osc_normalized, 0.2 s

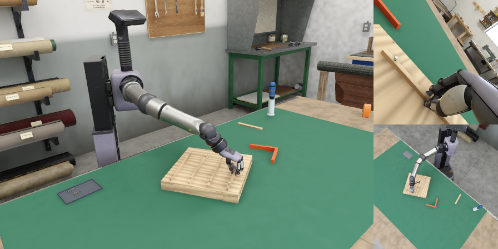R 459 -656 51, 6 3 -100, 87 -48 4, 0, tips 13 31 104, 20 44 105, 5 42 105, -8 34 52. Base. Camera 141 -1625 654, 13 92 -37, 99 -15 -4

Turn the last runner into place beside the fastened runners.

[0.000, 0.000, 0.000, 0.000, 0.000, 0.000, 0.88, 0.000, -0.007, 0.000, 0.000, 0.007, 0.001, 0.000, 0.006, 0.000, 0.000, 0.000, 0.000, 0.000, 0.000, 0.000]
